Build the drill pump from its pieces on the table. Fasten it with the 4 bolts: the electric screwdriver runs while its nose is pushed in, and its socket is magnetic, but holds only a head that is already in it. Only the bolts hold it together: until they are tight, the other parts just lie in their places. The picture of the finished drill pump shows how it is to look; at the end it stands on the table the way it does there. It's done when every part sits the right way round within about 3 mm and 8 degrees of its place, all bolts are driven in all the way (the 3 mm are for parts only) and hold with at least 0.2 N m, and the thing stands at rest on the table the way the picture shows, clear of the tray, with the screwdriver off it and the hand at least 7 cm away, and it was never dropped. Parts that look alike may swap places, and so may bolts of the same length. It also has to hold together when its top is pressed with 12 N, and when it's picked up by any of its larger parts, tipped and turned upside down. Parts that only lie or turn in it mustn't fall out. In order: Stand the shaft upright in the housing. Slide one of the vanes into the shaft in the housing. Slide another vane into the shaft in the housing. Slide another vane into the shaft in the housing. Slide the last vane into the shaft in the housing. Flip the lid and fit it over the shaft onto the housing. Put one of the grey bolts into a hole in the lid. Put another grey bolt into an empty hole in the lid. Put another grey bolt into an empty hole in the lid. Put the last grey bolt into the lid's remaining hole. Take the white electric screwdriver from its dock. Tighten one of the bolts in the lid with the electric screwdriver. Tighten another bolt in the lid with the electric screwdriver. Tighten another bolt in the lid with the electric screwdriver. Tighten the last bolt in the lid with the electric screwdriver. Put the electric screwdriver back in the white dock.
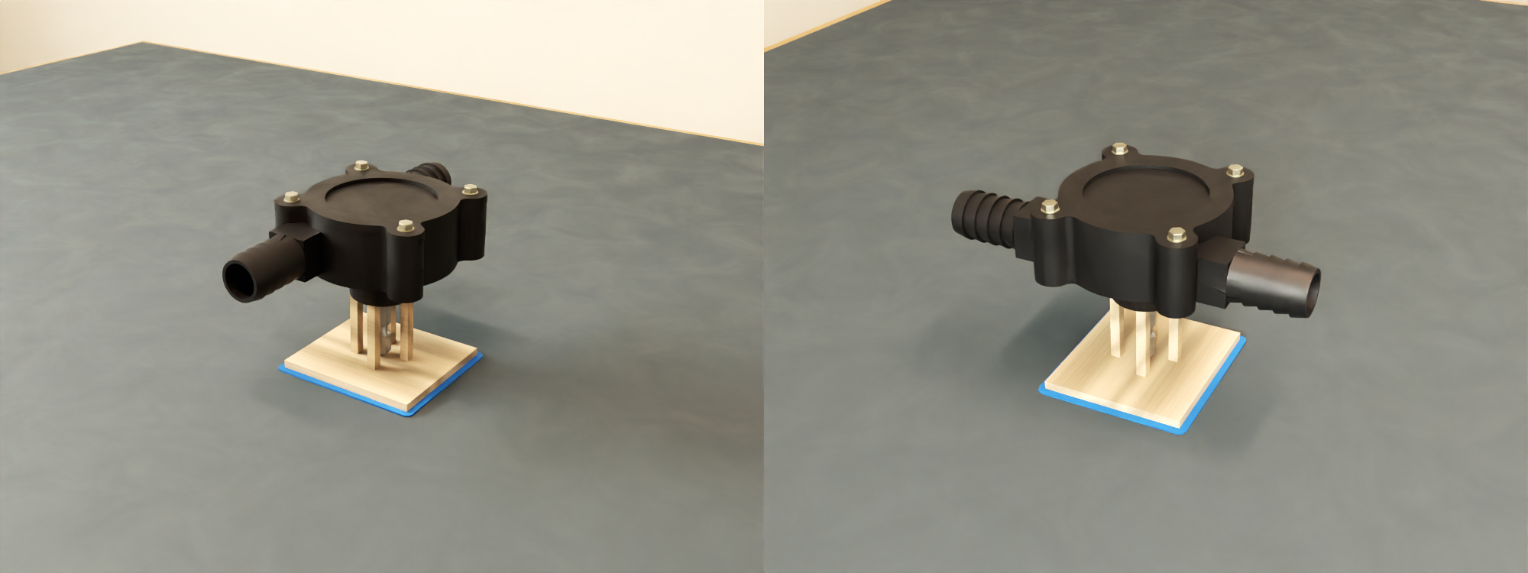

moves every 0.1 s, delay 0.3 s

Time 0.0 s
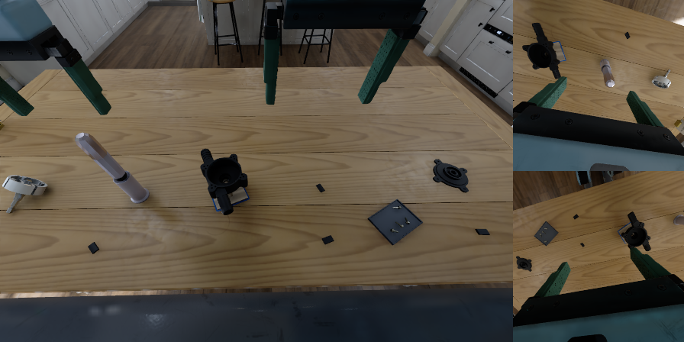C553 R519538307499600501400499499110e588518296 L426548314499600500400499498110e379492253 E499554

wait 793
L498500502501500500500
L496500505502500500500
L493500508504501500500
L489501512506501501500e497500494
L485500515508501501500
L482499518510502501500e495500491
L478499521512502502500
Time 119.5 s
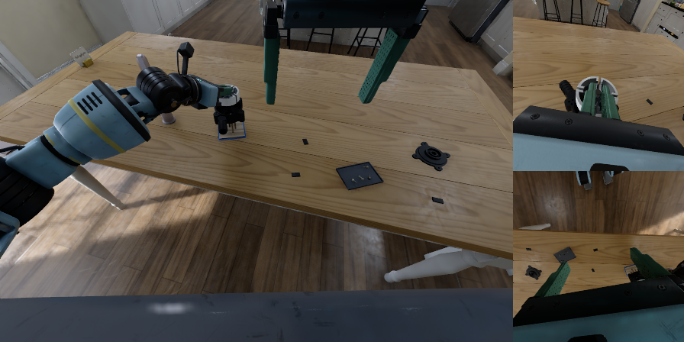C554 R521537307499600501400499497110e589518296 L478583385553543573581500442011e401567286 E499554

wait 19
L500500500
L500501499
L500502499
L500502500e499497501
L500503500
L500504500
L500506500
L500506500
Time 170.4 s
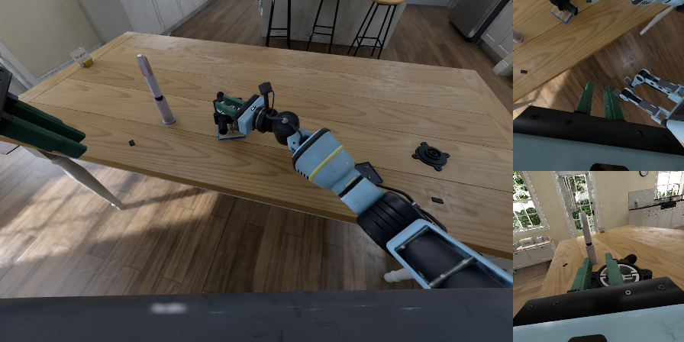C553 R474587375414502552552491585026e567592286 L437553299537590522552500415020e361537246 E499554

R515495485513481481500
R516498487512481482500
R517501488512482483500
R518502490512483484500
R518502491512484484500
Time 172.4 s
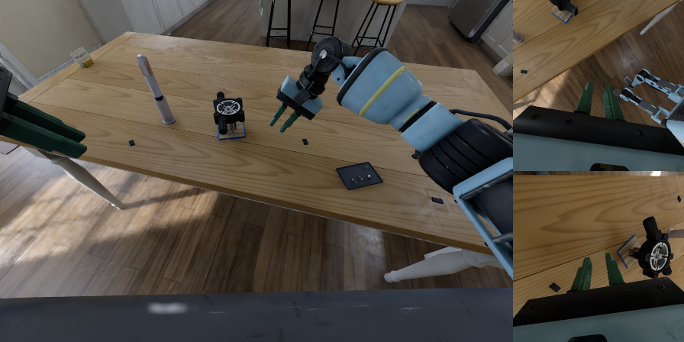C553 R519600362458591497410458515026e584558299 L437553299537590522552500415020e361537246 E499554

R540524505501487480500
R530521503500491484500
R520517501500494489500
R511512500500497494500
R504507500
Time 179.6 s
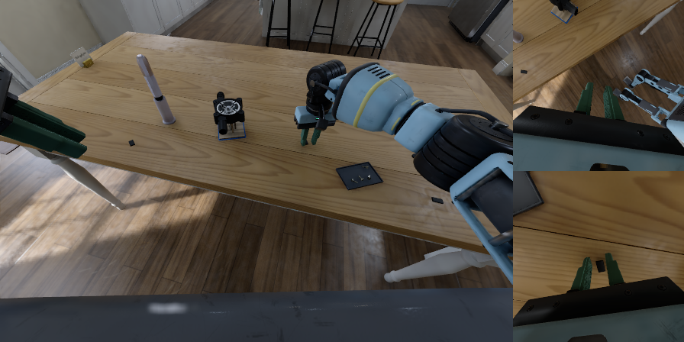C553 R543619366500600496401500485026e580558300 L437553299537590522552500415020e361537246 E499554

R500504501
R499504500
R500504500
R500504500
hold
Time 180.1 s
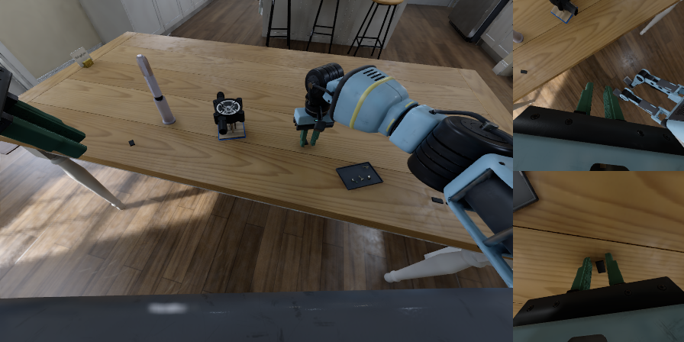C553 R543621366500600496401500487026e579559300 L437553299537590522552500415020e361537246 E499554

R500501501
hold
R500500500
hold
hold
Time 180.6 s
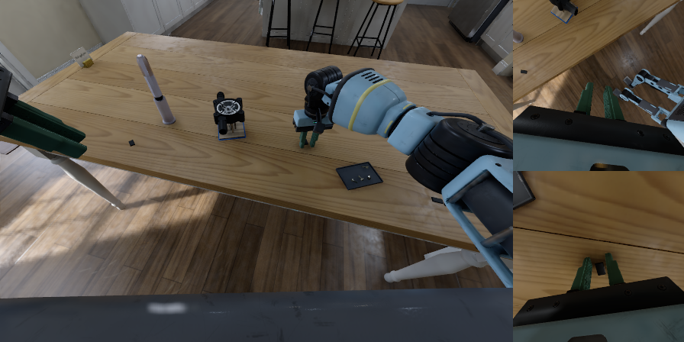C553 R543622366500600496401500487026e578559300 L437553299537590522552500415020e361537246 E499554

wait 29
R500500500500500500493
hold
R500500500500500500493
R500500500500500500493
R500500500500500500494
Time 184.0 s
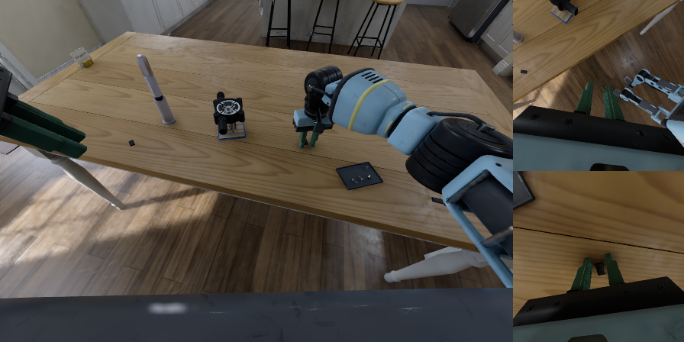C553 R543622366500600496401500487019e579559300 L437553299537590522552500415020e361537246 E499554

hold
R500500500500500500495
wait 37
R500499500
R500496500
R497491500499501502500
R490485500499504504500
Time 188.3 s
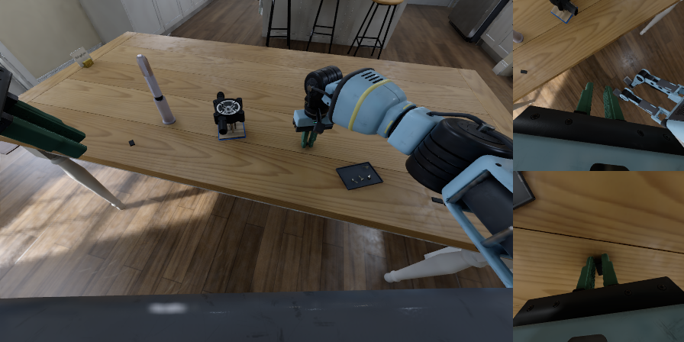C553 R543622366500600496401500487014e579559300 L437553299537590522552500415020e361537246 E499554

R481480500498507508500
R470476501497510512500
R461473501496513516500
R455471500496515519500
R453470500495516521500
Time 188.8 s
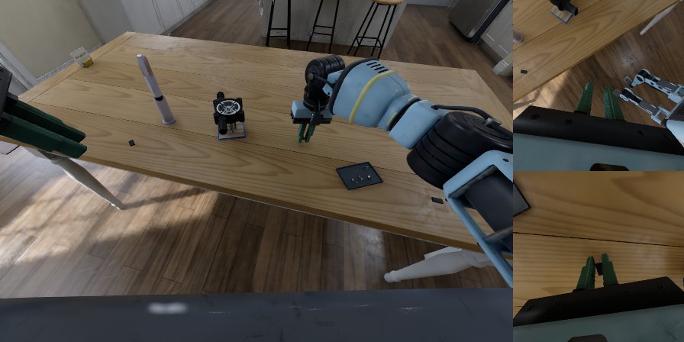C553 R537614366491599494401491495014e578557301 L437553299537590522552500415020e361537246 E499554

R453470500494517522500
R456470501493517522500
R461471503493516521500
R467474504493515520500
R471477504493515519500
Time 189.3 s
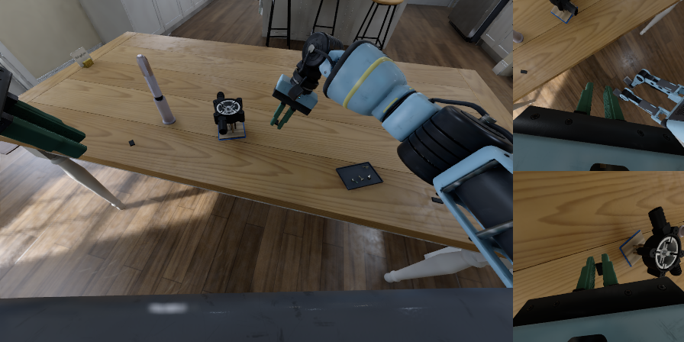C553 R510597366449586493417453529014e573556302 L437553299537590522552500415020e361537246 E499554

R473479504493514518500
R476482504493513516500
R478484505493512515500
R480486506493512515500
R483488507492512515500
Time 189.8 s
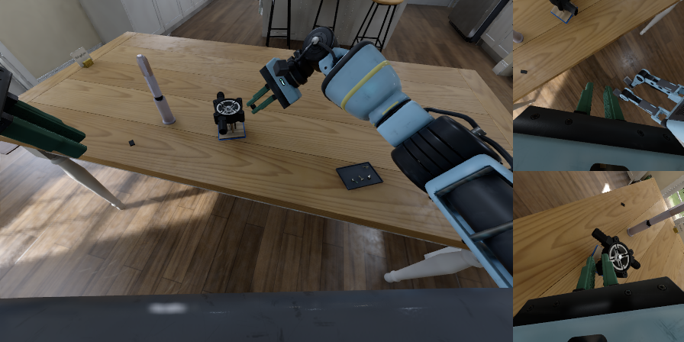C553 R494584368422563500448436556014e573560301 L437553299537590522552500415020e361537246 E499554

R485490508492512515500
R486491509492512515500
R488492510492513515500
R490494511491514515500
R491496512489514515500
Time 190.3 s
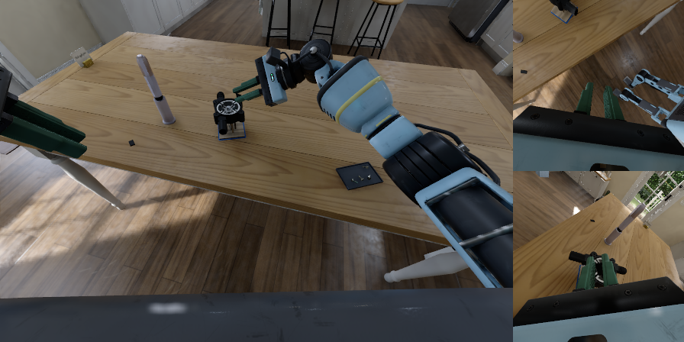C553 R485578371410542511478435573014e572566299 L437553299537590522552500415020e361537246 E499554

R492499513488515516500
R493502515487515517500
R496505516485516519500
R499509518484517519500
R501513518484516519500
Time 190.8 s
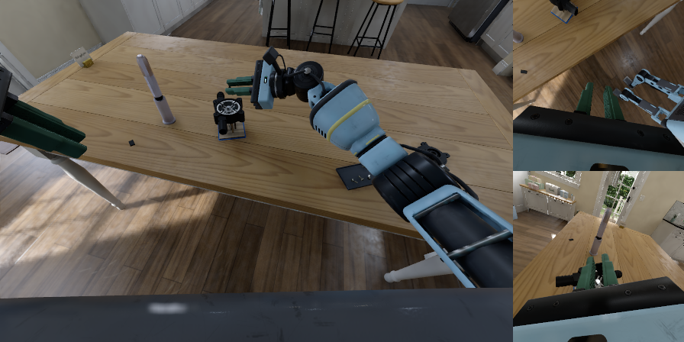C553 R480576378407517531521455587014e569577295 L437553299537590522552500415020e361537246 E499554

R503515517485514518500
R505516515487512514500
R504513511491508510500
R502511506495505506500
R500508502498503503500
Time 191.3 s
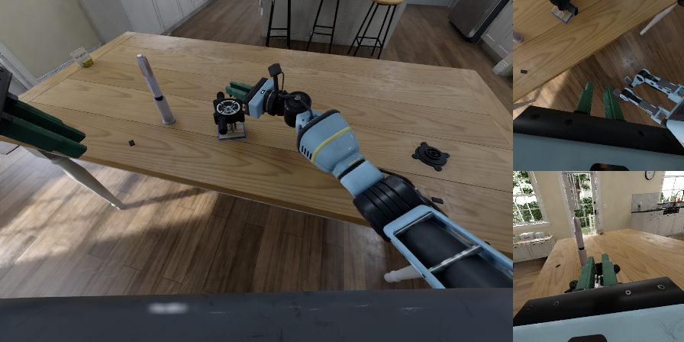C553 R480583387416499554554493584014e563586290 L437553299537590522552500415020e361537246 E499554

R499504500
R500501500
hold
hold
hold
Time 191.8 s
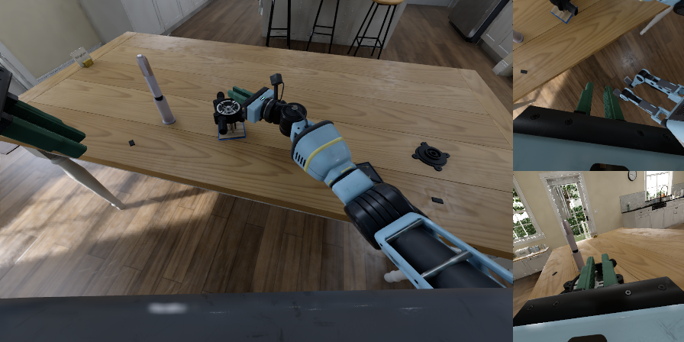C553 R481587389419497558558501581014e560588288 L437553299537590522552500415020e361537246 E499554

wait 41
R500501500
R499502499
R499502498
R498503497
R499504498
R499505498
R499505498
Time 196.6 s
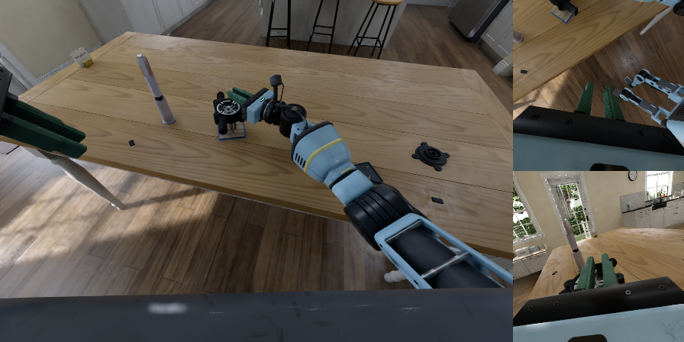C553 R480587388419497558558501581014e560589288 L437553299537590522552500415020e361537246 E499554

R499505499
R500504500
R501503501
R501502502
R502502503
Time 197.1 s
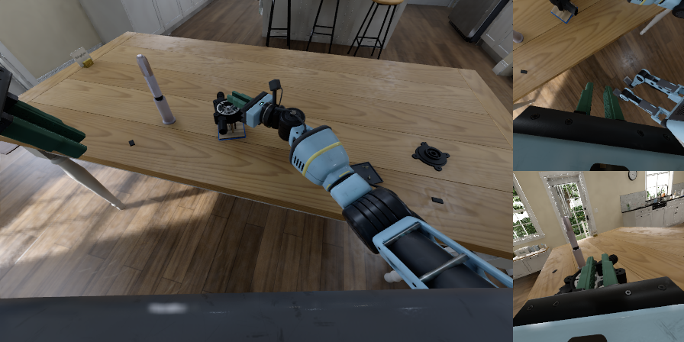C553 R480590387419497558558501581014e559590287 L437553299537590522552500415020e361537246 E499554

R502502504
R503502504
R503503504500501500500
R502503503
R501503502
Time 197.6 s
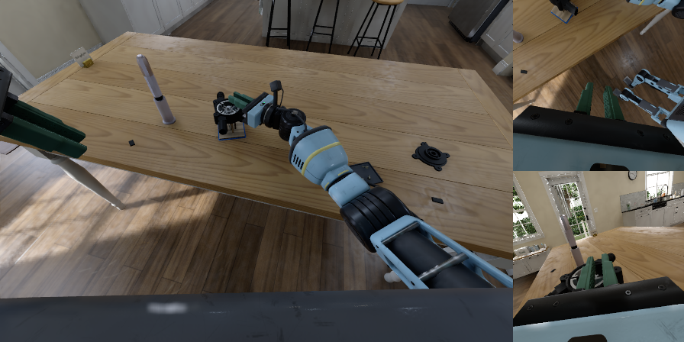C553 R481591389419497558558501581014e558589287 L437553299537590522552500415020e361537246 E499554

R501503501
R501503501
hold
R500501501
hold
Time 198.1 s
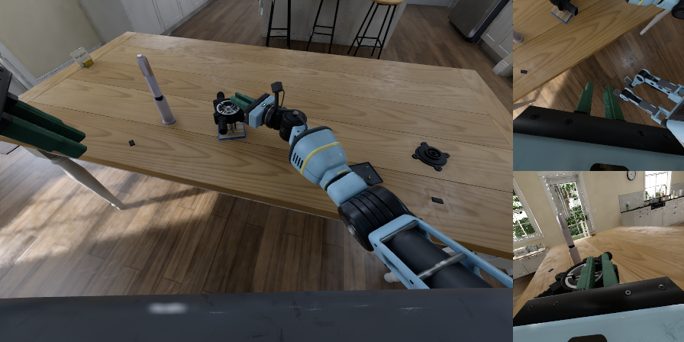C553 R482593390419497559559501581014e556589288 L437553299537590522552500415020e361537246 E499554

hold
hold
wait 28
R500500500500500500514
R500500500500500500506
hold
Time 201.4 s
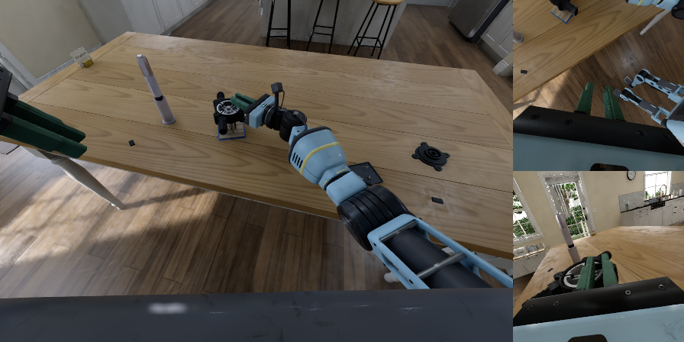C553 R482593390419497559559501581014e556588288 L437553299537590522552500415020e361537246 E499554

hold
hold
R500499500
R501498500
R501495500
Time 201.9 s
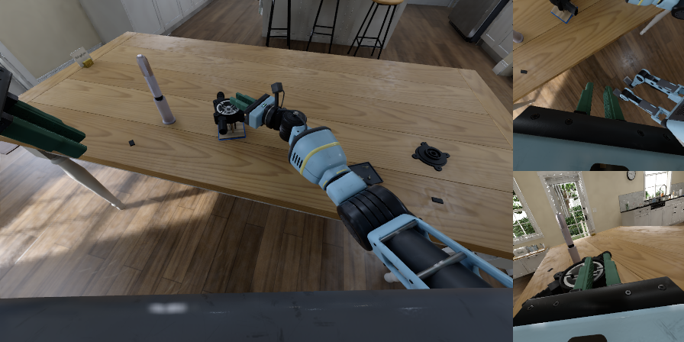C553 R482593390419497559559501581020e556588288 L437553299537590522552500415020e361537246 E499554

R500492499
R500491500
R500492500
R500494500
R500496500
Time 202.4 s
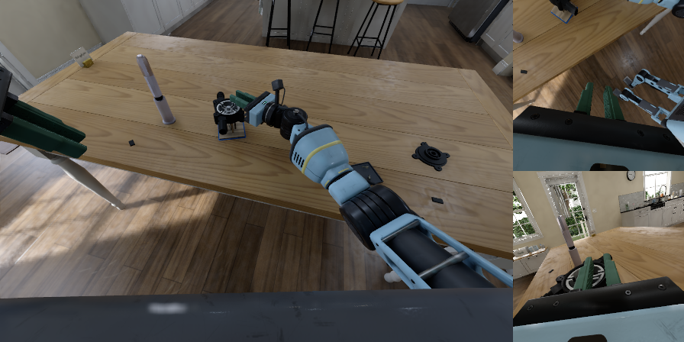C553 R482590390419497559559501581020e558588288 L437553299537590522552500415020e361537246 E499554

R500497500
hold
hold
hold
hold
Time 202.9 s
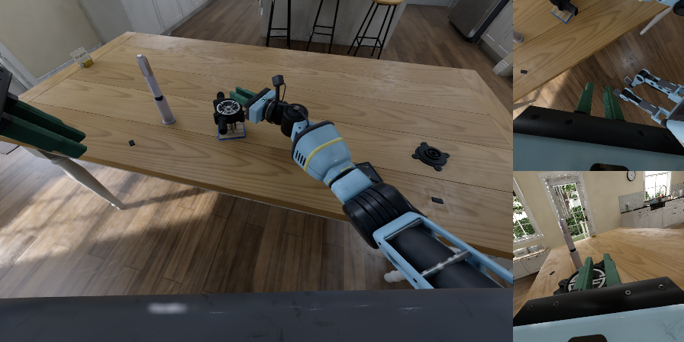C553 R482588390419497559559501581020e559588289 L437553299537590522552500415020e361537246 E499554

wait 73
R502500499500500499500
R506500497499500498500
R514499493497499496506
R523498487496498494500
R531497482494497492500
R538498477493497490500
R543499474492496488500
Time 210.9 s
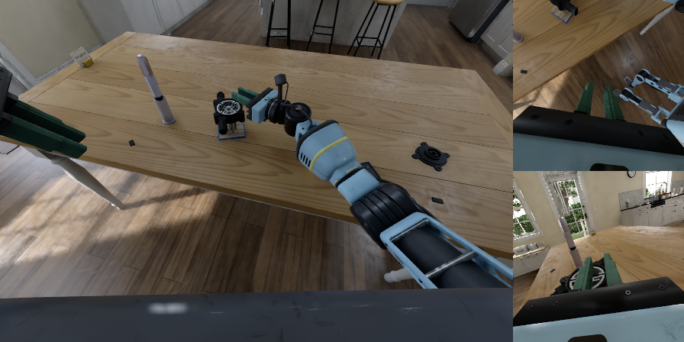C553 R485588389419501559559500581026e565588289 L437553299537590522552500415020e361537246 E499554

R545499473491496487500
R545498473491496487500
R546497474492496487500
R546497474492496487500
R546496474492496487500
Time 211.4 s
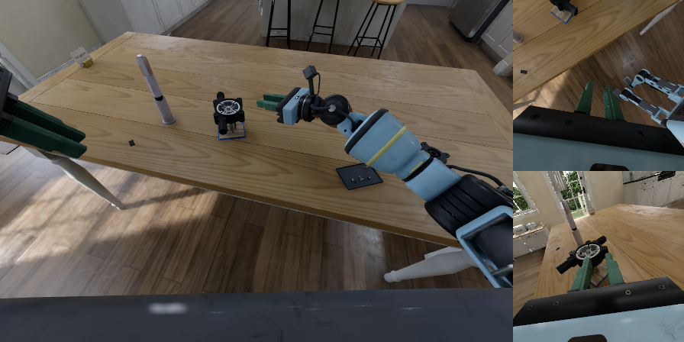C553 R506587376419524553554500584026e598578287 L437553299537590522552500415020e361537246 E499554

R546497474492495487500
R546496475493495486500
R546496475493496486500
R545499475493496487500
R545504475493496487500
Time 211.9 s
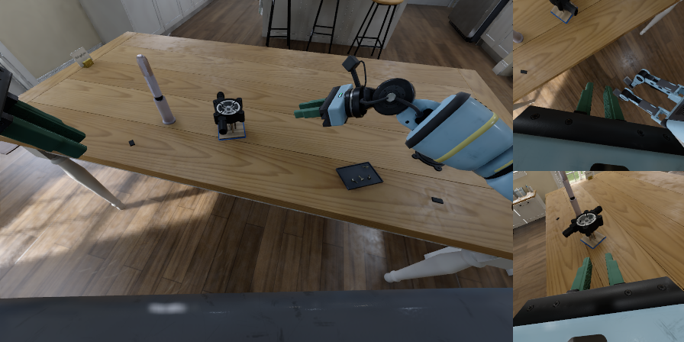C553 R532586362425551542549500587026e620565278 L437553299537590522552500415020e361537246 E499554

R545509475493496487500
R544514475493496487500
R544517475494496487500
R544520476494496487500
R544521475494496486500
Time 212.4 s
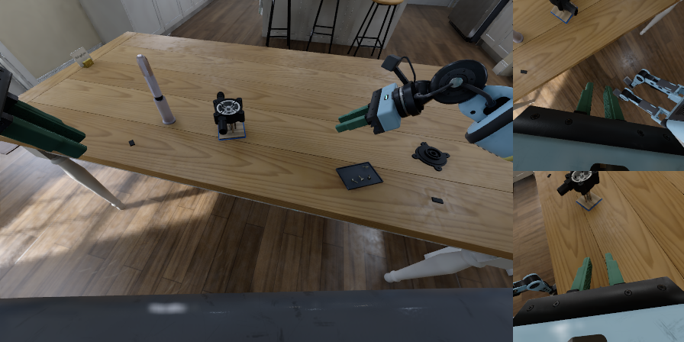C553 R557587349438573530543499590026e632556268 L437553299537590522552500415020e361537246 E499554

R545522474494496486500
R547521475494496487500
R547519476495497487500
R546518477495497487500
R544519477495497486500
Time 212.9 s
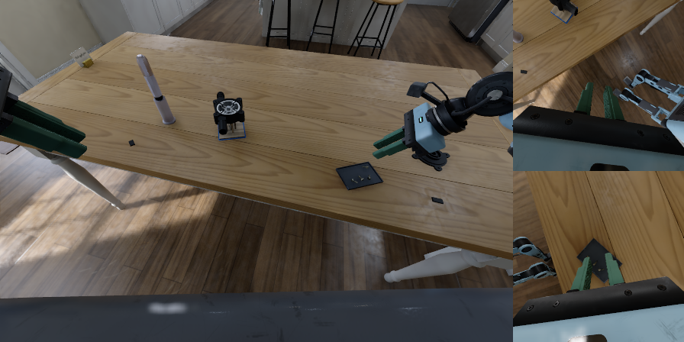C554 R585599334460590517536499593026e640552254 L437553299537590522552500415020e361537246 E499554

R544519478495497486500
R541518478496497487500
R537518480496497489500
R530517484497498491500
R522515489498499493500
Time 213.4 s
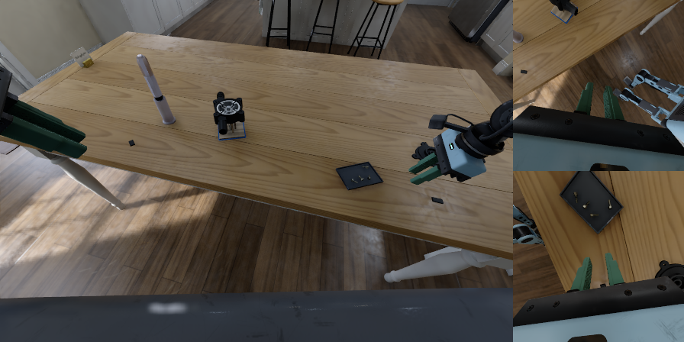C553 R610609322483598507530499595026e645550245 L437553299537590522552500415020e361537246 E499554

R513511493499499496500
R506507497
hold
R500501500
hold
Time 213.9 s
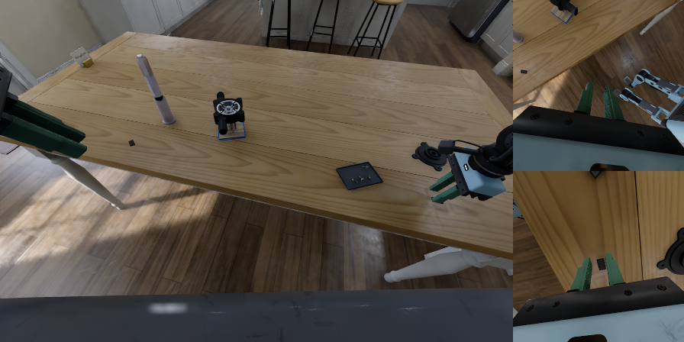C553 R623617315496600503527499596026e646549241 L437553299537590522552500415020e361537246 E499554

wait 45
R500501500
hold
R500502501
R500503501
R501504501
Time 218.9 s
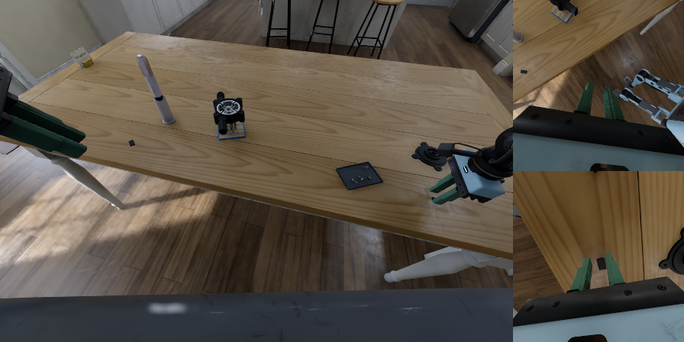C553 R623618315496600503527499596026e646549241 L437553299537590522552500415020e361537246 E499554

R501505501
R501505501
R500505500
R500505500
R500505500
